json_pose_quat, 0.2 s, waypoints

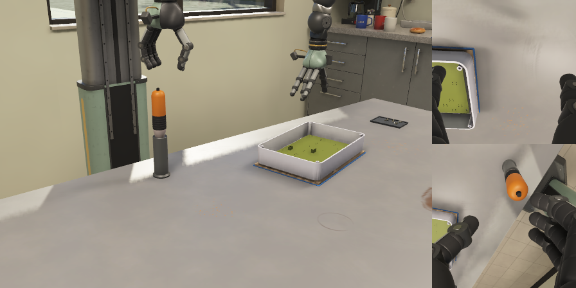R 361 -74 311, -3 1 -100, -86 -51 2, 57, tips 0 -39 145, 23 37 147, 0 36 146, -23 37 147. L 353 518 144, 1 0 -100, -18 98 0, 126, tips 0 75 145, 23 -103 129, 0 -74 147, -23 -102 129. Base. Camera 1310 -668 514, -73 58 -35, 62 78 1
{"right": {"position": [0.361, -0.074, 0.311], "rotation": [0.004, 0.868, -0.496, -0.016], "gripper": 0.057, "thumb": [0.000, -0.039, 0.145], "index": [0.023, 0.037, 0.147], "middle": [0.000, 0.036, 0.146], "ring": [-0.023, 0.037, 0.147]}, "left": {"position": [0.353, 0.518, 0.144], "rotation": [0.003, -0.090, 0.996, 0.001], "gripper": 0.126, "thumb": [0.000, 0.075, 0.145], "index": [0.023, -0.103, 0.129], "middle": [0.000, -0.074, 0.147], "ring": [-0.023, -0.102, 0.129]}, "base": [0.000, 0.000, 0.000]}

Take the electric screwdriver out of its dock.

{"right": {"position": [0.362, -0.072, 0.311], "rotation": [0.006, 0.868, -0.496, -0.015], "gripper": 0.058, "middle": [0.000, 0.037, 0.147]}, "left": {"position": [0.354, 0.519, 0.143], "rotation": [0.003, -0.090, 0.996, 0.000], "thumb": [0.000, 0.076, 0.145], "index": [0.023, -0.102, 0.129], "middle": [0.000, -0.074, 0.146], "ring": [-0.023, -0.102, 0.130]}, "base": [-0.011, -0.026, 0.001]}
